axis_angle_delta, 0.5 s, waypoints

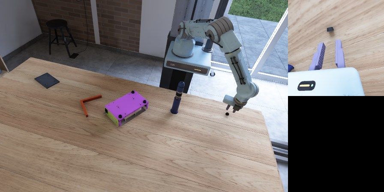R 478 365 71, -19 5 -98, 26 97 0, 27. Base. Camera 1322 -8 825, -71 -14 -69, -26 96 7

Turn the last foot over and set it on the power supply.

position: 0.2 -0.1 -2.2; rotation: -0.24 -0.97 0.00 7.2
